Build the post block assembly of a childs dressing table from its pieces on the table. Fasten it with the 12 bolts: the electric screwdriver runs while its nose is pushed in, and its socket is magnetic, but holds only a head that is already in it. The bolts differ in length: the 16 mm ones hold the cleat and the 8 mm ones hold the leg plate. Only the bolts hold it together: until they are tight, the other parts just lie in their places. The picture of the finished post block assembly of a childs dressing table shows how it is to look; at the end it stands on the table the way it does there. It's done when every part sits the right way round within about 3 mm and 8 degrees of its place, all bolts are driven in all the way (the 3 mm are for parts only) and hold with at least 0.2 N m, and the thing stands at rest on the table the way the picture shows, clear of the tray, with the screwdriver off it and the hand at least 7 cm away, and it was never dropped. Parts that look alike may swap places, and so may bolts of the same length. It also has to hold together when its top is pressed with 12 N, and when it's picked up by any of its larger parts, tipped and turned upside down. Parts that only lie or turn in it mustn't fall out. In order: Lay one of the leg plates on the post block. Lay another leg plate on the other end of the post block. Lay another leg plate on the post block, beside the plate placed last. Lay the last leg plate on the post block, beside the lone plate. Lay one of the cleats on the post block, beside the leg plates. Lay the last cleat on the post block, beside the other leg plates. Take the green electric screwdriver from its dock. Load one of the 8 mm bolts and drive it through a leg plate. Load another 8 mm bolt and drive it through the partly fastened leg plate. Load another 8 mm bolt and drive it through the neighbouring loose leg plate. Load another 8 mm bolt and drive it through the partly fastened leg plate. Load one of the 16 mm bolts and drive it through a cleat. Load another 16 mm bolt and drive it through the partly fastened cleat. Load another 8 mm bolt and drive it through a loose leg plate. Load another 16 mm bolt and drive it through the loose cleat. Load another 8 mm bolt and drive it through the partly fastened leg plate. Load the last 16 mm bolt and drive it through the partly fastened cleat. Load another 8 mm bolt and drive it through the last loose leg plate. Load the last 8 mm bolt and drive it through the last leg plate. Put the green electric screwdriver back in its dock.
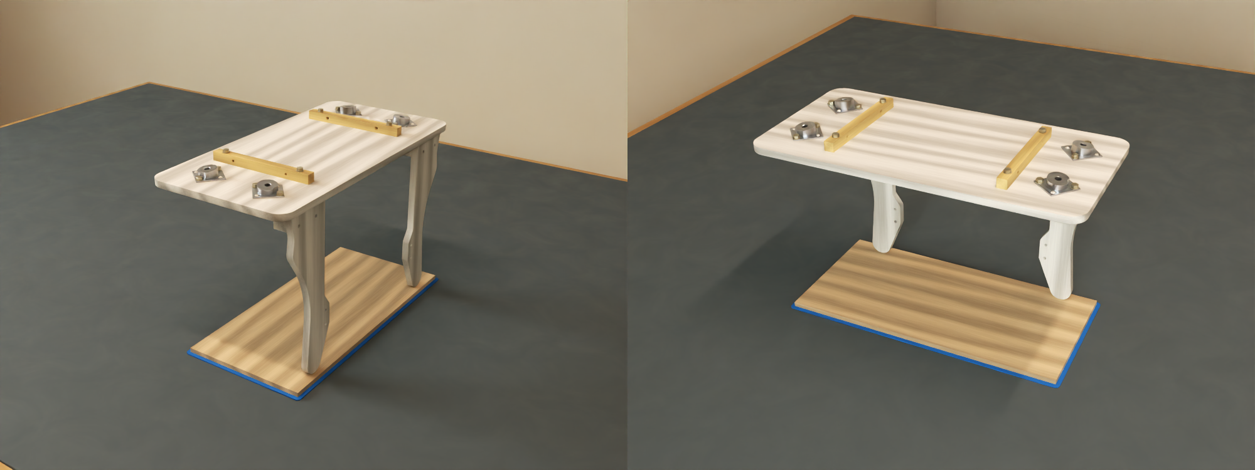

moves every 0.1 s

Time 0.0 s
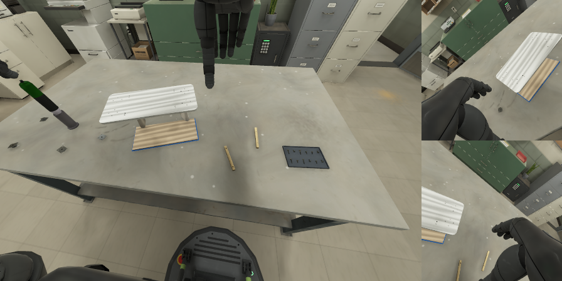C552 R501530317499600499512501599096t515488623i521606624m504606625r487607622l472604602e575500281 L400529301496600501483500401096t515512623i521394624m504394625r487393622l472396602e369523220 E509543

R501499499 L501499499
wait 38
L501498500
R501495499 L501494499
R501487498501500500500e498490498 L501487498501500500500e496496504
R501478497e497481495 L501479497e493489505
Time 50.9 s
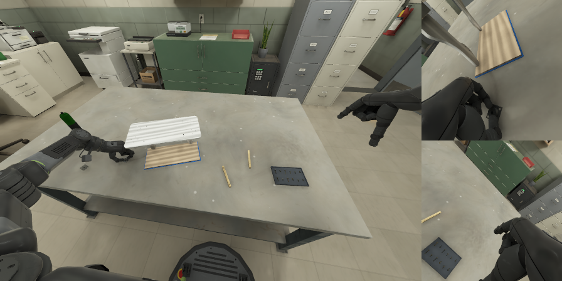C546 R607567324499600499486501599071t515488623i515605624m506543574r490540566l479539560e637554240 L386650361499600504412501453005t518468606i518440608m507455563r489457556l478458551e381576282 E509543

L501489499
L500480500
L501472500500501500500
L502462500500502500500t501496497
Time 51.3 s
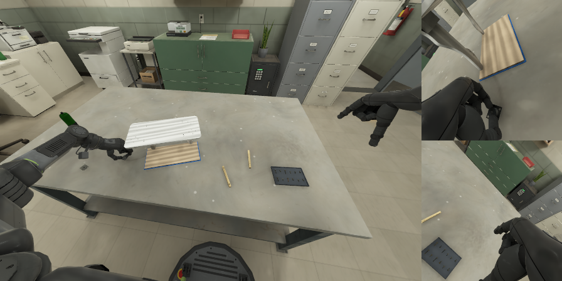C546 R607567324499600499486501599071t515488623i515605624m506543574r490540566l479539560e637554240 L387644361499600504412501453005t517468607i518440608m507455563r489457556l478458551e379573281 E509543

L503456500500503500500
L504452501500503500500
L505449501500503500500
L506447501500504500500
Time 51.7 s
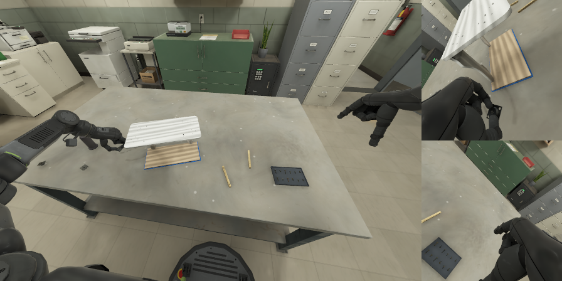C546 R607567324499600499486501599071t515488623i515605624m506543574r490540566l479539560e637554240 L388626362499600504410501457005t518468607i518440608m507455563r489457556l478458551e376567279 E509543

L505448500500504500500
L506448501500504500500e499484504
L506447501500504500500
L505447501500504500500
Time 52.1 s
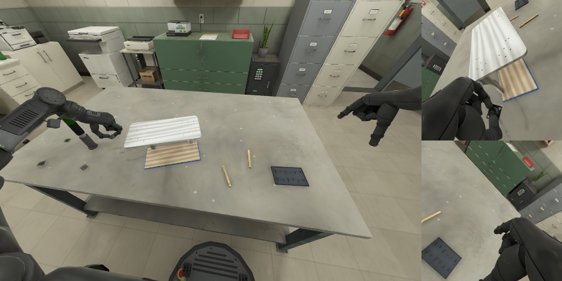C546 R607567324499600499486501599071t515488623i515605624m506543574r490540566l479539560e637554240 L390605362499600504408500461005t518468606i518440608m507455563r489457556l478458551e375560280 E509543

L507449501500504500500
L511452503499504499500
L517459505499504500500
L526470507500504500500
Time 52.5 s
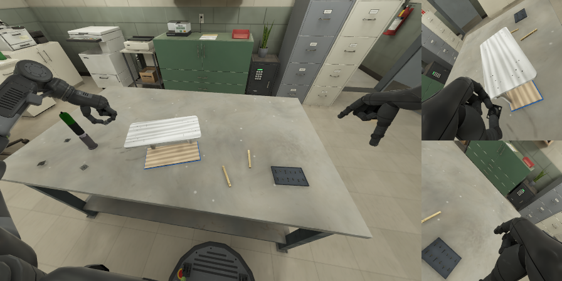C546 R607566324499600499486501599071t515488623i515605624m506543574r490540566l479539560e637554240 L393589363500600504406501466005t518468606i518440608m507455563r489457556l478458551e378556285 E509543

L534483509500504500500t499496497
L539497510500504500500e510499514
L539510511500503500500
L534521509500503500500
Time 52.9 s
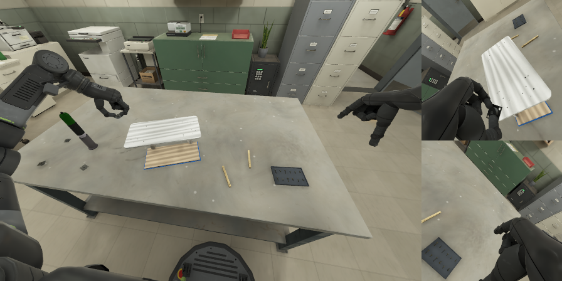C546 R607567324499600499486501599071t515488623i515605624m506543574r490540566l479539560e637554240 L408585368499600504404500471005t518468606i518440608m507455563r489457556l478458551e382556290 E509543

L526529507500503500500
L517532504
L509529501
L504522499
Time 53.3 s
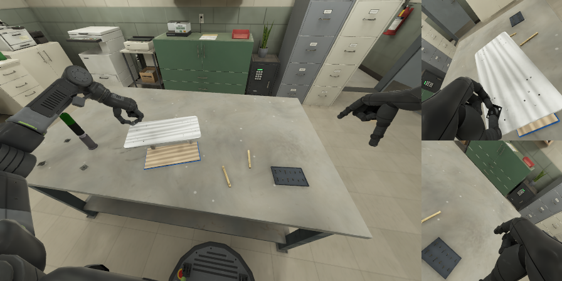C546 R607567324499600499486501599071t515488623i515605624m506543574r490540566l479539560e637554240 L415595370499600504403500474005t518468606i518440608m507455563r489457556l478458551e384561292 E509543

L502514499
L500506499
hold
L500499499500501500500
